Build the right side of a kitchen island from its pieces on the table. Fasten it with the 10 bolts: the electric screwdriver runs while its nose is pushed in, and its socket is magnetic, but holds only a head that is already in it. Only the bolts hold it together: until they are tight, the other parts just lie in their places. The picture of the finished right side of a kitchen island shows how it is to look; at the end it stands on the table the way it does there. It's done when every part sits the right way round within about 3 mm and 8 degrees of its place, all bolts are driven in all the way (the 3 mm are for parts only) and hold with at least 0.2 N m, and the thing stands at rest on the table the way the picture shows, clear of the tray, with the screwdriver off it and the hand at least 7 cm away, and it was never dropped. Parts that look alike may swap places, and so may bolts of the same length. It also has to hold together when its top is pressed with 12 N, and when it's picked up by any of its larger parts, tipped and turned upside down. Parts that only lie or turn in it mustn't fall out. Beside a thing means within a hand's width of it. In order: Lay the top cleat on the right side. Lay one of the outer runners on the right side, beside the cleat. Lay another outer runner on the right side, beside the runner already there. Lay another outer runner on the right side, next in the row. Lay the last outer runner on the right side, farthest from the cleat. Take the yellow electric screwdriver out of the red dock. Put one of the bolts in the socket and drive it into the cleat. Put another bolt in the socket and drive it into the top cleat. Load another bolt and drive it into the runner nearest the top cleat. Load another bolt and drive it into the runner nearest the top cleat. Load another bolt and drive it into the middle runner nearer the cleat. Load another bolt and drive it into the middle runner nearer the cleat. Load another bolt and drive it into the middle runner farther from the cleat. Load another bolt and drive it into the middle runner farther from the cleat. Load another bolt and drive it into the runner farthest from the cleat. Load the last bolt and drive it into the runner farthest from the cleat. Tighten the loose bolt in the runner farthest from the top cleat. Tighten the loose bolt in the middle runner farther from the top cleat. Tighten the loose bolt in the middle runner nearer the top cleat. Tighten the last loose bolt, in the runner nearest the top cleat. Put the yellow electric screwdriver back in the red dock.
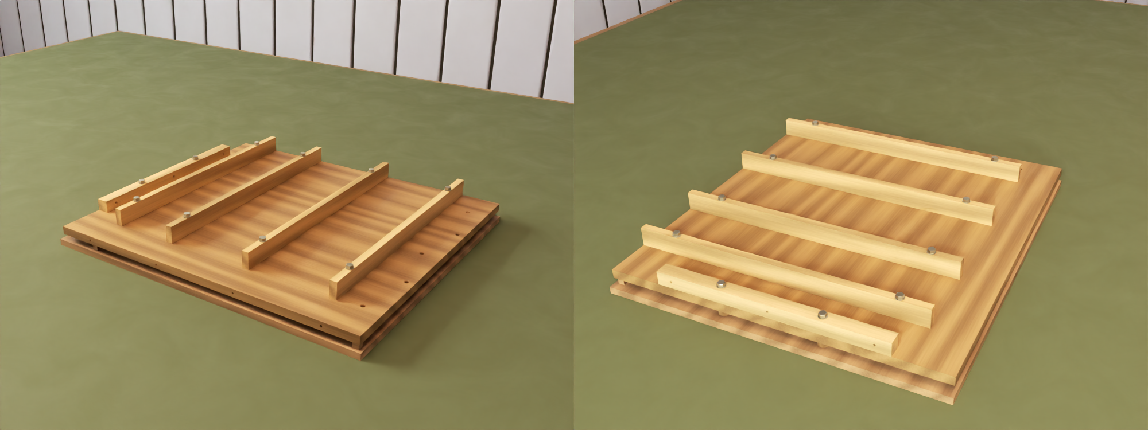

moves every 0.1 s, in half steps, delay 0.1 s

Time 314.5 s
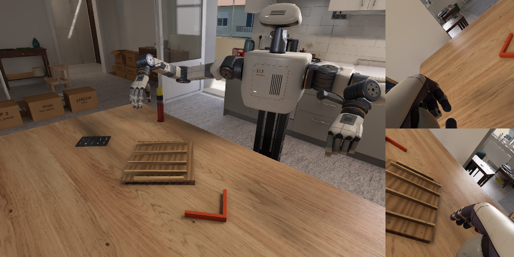C525 R440593522507599489476491403096t515488623i521606624m504606625r488607622l473601604e488575610 L602591395489598487567518572003t518466606i518440608m506456575r490460566l479461559e706556435

B496480482
B492463469
B490452462
B491451461
L498498504500500500500 B495459468
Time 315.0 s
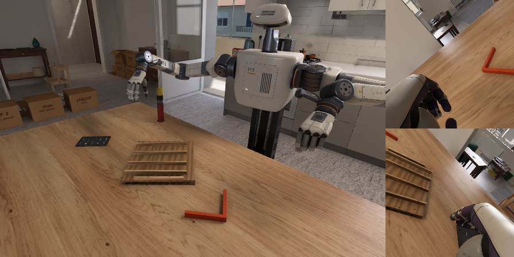C525 R429592548506599489467491406096t515488623i521606624m504606625r488607622l473601604e484575634 L578591407487598488573518566003t518466606i518440608m506456575r490460566l479461559e682556438

B498476481
B499488490
B498485486
B497469474
B497454463
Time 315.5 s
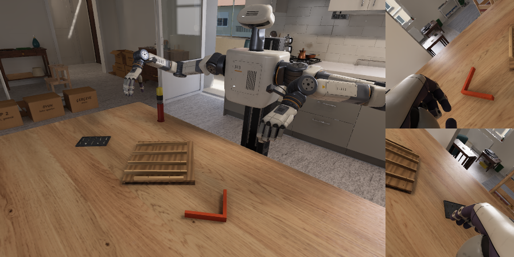C525 R422591567504599489461492408096t515488623i521606624m504606625r488607622l473602604e481575651 L561592416485598490578518561003t518466606i518440608m506456575r490460566l479461559e665556441

B498450460
B500455463
B501469474
B500485488
B500488490
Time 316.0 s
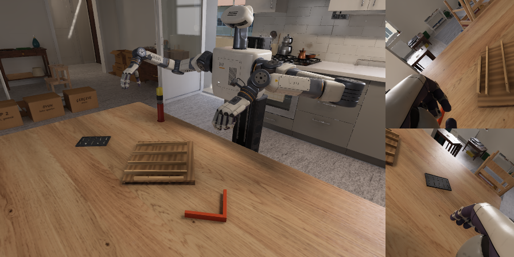C525 R407593604504599488450491414096t515488623i521606624m504606625r488607622l473601604e478575675 L527591437485598491584517551003t518466606i518440608m506456575r490460566l479461559e638556447

B502476480
B503459467
L489496510 B504449459
B506451461
B506463470
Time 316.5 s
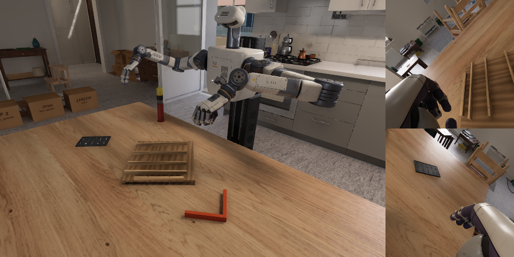C525 R399592632503599488442491419096t515488623i521606624m504606625r488607622l473601604e476575699 L503591455484598493589517542003t518466606i518440608m506456575r490460566l479461559e611556454

B503480484
B502489490
B504483485
B507467473
B510453463
